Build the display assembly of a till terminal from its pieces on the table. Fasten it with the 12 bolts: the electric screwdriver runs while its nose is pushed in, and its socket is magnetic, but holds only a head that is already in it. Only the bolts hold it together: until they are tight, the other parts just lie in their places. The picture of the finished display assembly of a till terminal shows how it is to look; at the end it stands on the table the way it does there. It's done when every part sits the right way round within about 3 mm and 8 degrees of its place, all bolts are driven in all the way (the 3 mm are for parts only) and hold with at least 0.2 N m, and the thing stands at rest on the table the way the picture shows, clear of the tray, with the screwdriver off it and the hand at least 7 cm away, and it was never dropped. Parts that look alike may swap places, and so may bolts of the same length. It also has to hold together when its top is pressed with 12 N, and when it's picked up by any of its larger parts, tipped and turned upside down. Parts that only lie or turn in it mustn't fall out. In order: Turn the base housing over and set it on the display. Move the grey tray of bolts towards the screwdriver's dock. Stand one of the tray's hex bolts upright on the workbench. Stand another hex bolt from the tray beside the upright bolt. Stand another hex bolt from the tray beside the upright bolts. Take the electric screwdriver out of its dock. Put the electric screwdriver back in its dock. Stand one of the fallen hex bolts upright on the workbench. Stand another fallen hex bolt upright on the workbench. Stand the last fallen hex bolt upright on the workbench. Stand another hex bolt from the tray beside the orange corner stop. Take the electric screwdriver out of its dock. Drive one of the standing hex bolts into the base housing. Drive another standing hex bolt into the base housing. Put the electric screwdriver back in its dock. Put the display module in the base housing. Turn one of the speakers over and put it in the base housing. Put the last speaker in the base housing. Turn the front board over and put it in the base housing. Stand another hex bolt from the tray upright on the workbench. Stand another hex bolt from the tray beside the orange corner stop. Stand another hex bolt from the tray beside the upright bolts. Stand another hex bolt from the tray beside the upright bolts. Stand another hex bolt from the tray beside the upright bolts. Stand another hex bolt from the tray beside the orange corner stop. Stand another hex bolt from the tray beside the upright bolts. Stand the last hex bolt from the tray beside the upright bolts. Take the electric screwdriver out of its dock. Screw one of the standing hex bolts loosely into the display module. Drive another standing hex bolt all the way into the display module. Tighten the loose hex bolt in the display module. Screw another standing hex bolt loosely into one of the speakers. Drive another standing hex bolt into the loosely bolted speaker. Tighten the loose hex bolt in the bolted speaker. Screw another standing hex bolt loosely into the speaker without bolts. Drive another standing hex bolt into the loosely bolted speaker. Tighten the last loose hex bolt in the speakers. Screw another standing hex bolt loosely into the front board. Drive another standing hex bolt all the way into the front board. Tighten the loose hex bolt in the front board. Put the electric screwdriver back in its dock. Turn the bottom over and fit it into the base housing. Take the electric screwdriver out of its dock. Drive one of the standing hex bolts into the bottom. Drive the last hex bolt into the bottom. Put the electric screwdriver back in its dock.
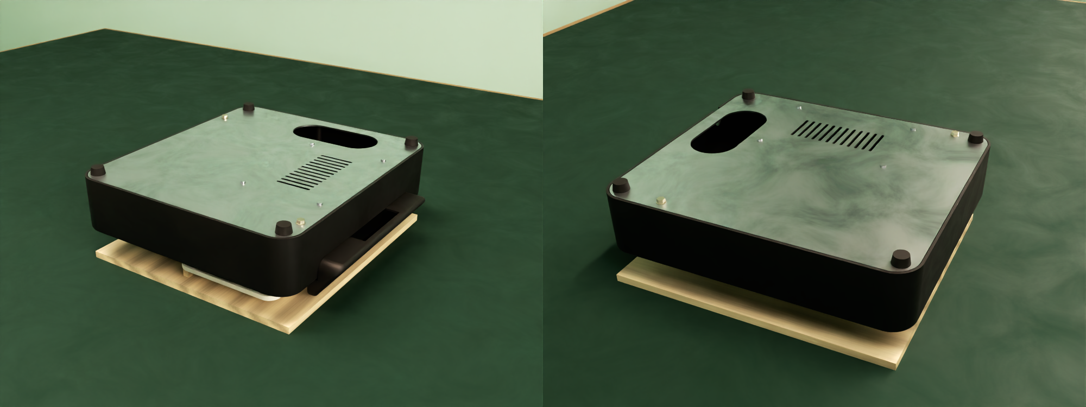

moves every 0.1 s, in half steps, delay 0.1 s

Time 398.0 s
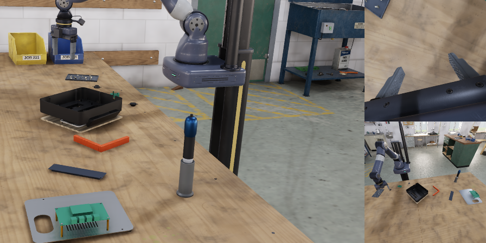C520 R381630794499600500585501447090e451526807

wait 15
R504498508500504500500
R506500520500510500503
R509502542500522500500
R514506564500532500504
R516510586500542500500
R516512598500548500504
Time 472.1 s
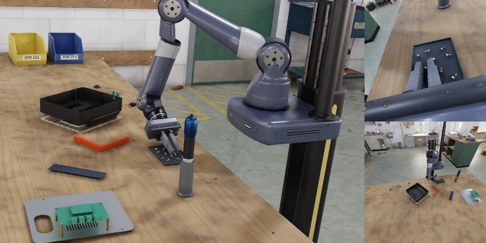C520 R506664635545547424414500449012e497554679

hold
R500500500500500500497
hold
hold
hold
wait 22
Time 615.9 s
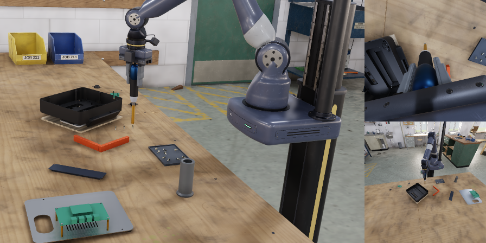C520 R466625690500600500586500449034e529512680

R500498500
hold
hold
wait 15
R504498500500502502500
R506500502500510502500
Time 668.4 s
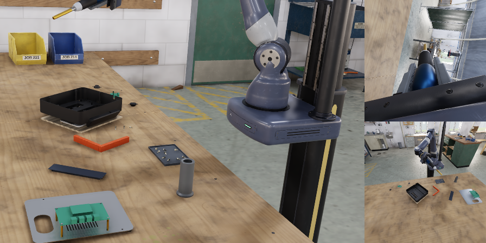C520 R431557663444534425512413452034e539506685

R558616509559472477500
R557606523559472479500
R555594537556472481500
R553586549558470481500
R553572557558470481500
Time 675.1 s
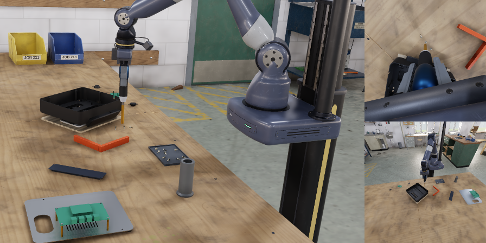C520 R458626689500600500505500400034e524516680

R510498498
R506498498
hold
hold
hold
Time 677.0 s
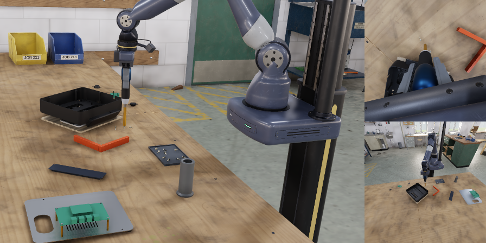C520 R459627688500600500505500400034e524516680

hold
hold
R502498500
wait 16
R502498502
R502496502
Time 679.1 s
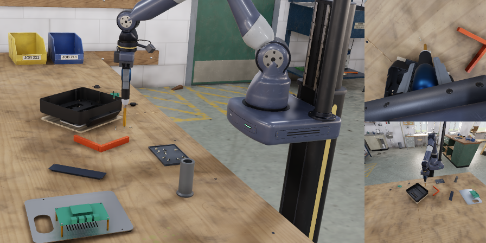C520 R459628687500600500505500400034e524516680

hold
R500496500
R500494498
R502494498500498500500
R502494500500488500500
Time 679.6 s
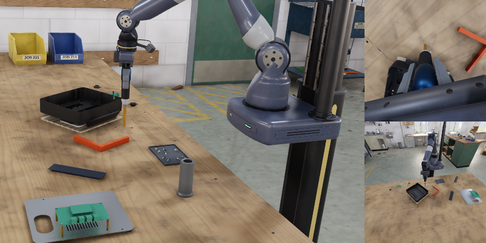C520 R459627688500600500505500400034e524516680

R502494502500476500500
R502494502500480500500
R502498502500492500500
hold
R500500500
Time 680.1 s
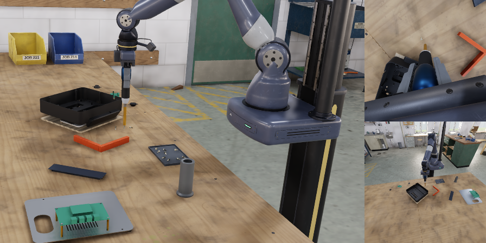C520 R459627688501600500518500402034e525515680

R500500500
R502500500
hold
R504498500
hold
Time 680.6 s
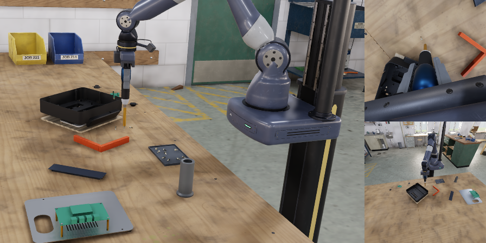C520 R459627688501600500518500402034e524516680

R502498500
hold
hold
hold
hold
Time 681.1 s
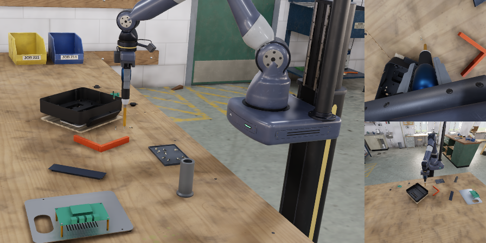C520 R459628688500600500518500402034e524516680

hold
hold
hold
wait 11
R502498498
R502496498
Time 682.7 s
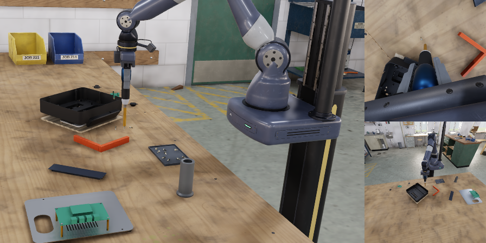C520 R459628688500600500518500402034e524516680

R502496500
R500494502
R500494502500496502500
R502494500500482502500
R502496500500474500500
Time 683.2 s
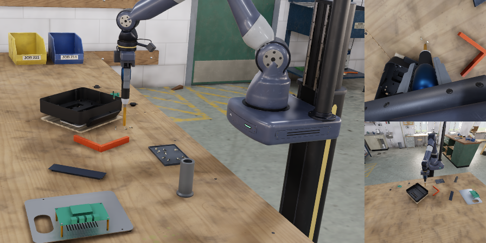C520 R459627688500600500520500402034e524515680

R500496500500484500500
R502498500
R502500500
hold
R502500500
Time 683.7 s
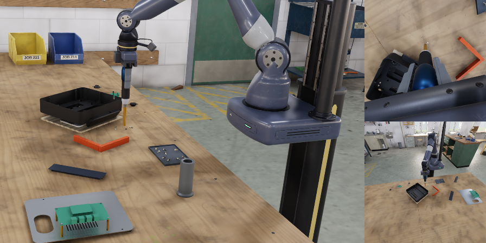C520 R459627688500600500531500405034e525515680

hold
hold
R502498502
hold
R502498500
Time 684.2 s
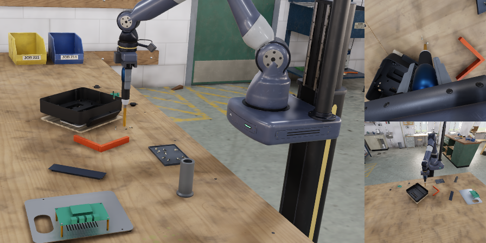C520 R459628688500600500531500405034e524516680

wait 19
R500498500
hold
R502494500
R502488500
R502466500
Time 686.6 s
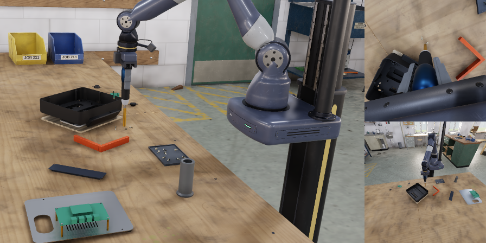C520 R459628688500600500531500405034e524516680

R502442500
R502428502
R500430502
R498452502
R500480502
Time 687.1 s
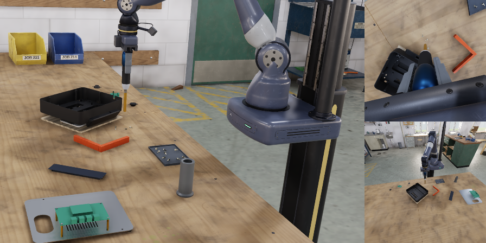C520 R459612688500600500531500405034e531511679

hold
hold
R502496500
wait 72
R500496496498500500500
R496490484488506504500
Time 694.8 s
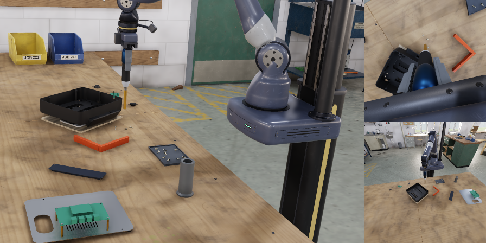C520 R459611688500600500531500405034e532510679

R491484468478514505500
R481474452466522509500
R469460441456528513500
R461444441448530515500
R455430443442532517500
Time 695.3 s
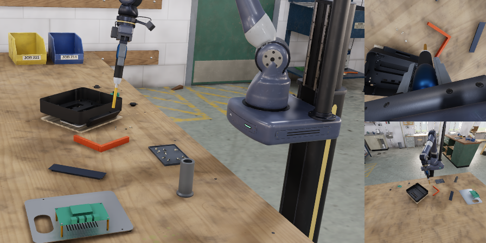C520 R453605676489595471514473405034e533510680

R447414451440532519500
R441400459439532521500
R441390471441532521500
R446382481441532521500
R450374497441530523500
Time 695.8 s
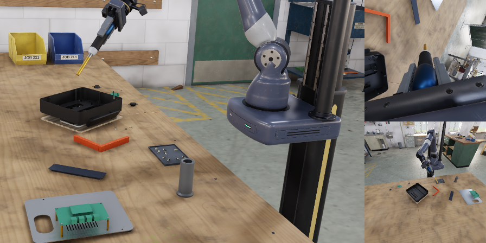C520 R438579664460563433498427432034e536508684

R454368511441530525500
R457360525439530527500
R463352537441528527500
R475350553441526527500
R484352566441526529500
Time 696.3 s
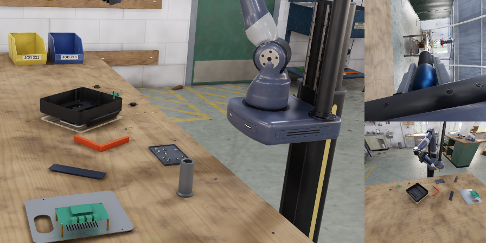C520 R426542670431510428506402481034e540506687

R492352584441526531500
R498356596443524531500
R505366608443522531500
R515378614445522531500
R527394611449520529500
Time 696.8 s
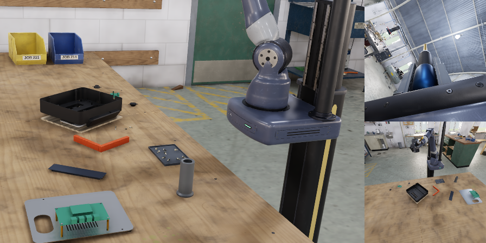C520 R425507693423460451532409525034e544505689

R536414595455518527500
R532434575465514521500
R523458551476508513500
R513480524488504508500
hold
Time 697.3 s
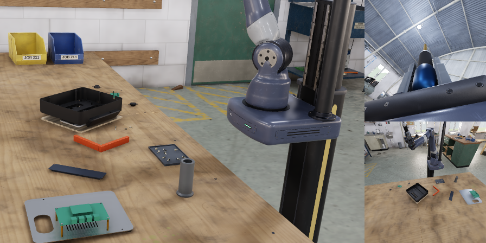C520 R432486717430431483555433550034e546504690

R502496498
hold
hold
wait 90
R500500494502500500500
R491512474510496496500
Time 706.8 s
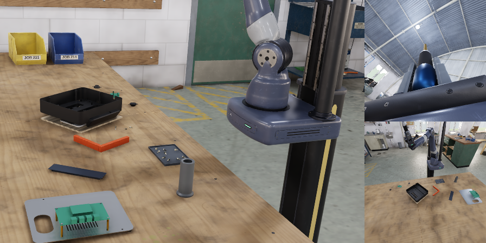C520 R432486717430431484555433549034e546504690

R481528448522492491500
R474550419534486485500
R472572399545482479500
R477594387551480477500
R485612382557476475500
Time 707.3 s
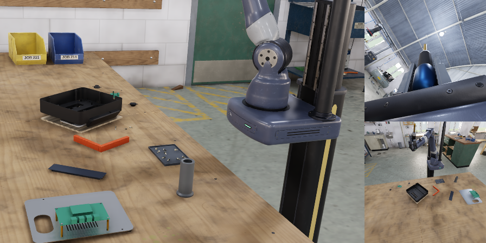C520 R426500697425450457540414532034e544505690

R491622386559474473500
R498624398561474475500
R510628414561474477500
R522634429561474477500
R527634443559472479500
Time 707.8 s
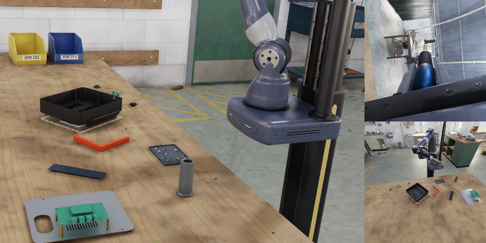C520 R425534670433502426515402484034e540506687

R531634455561470479500
R537632469561470479500
R544624485558472481500
R550616499558472481500
R552608513560470481500
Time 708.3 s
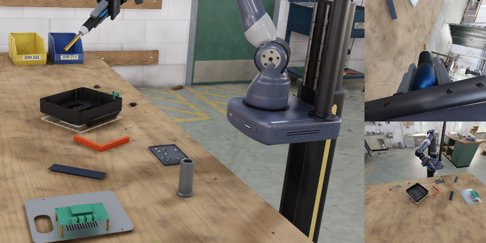C520 R435571661460557428509424436034e535509684

R549600529560470483500
R547592543560470483500
R543578553558470485500
R539566561558470485500
R532552563554472487500
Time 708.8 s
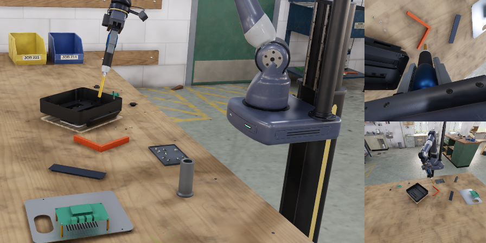C520 R447597671488593465523468408034e532510681

R525536559548476489500
R515520546538480493500
R507508532526486495500
R504502514512494498500
R504500504504498500500
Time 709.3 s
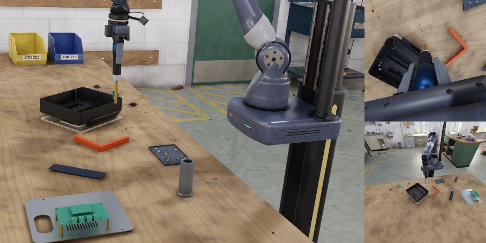C520 R451605684500600500539500408034e529512677

hold
R502496500
hold
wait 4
R502502500500504500500
R500510502500508500500
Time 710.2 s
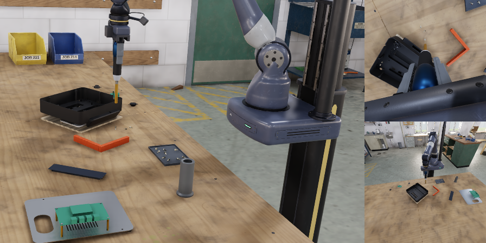C520 R452605684500600500540501408034e529512677

R498528502500518500500
R498550502500530500500
R498564502500536500500
R496564504500534500500
R496554504498526500500
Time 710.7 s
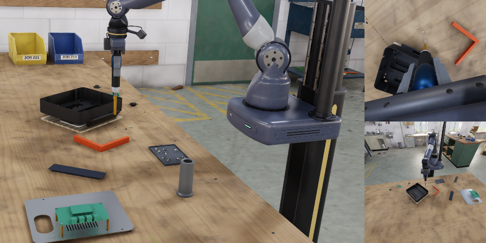C520 R451618684500600501516500401034e524516678

R498536502498516500500
R500516502
R502504500500502500500
hold
hold
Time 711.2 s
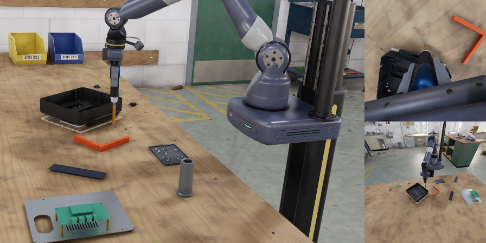C520 R450626685501600500505500400034e519520678

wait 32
R506498500
R510500500
R512502498
R512502498
R510500498502500500500
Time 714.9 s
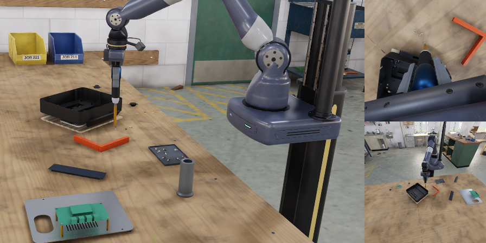C520 R451626685500600500506500400034e520519678

R504496500
hold
hold
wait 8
R500498500
R500500498
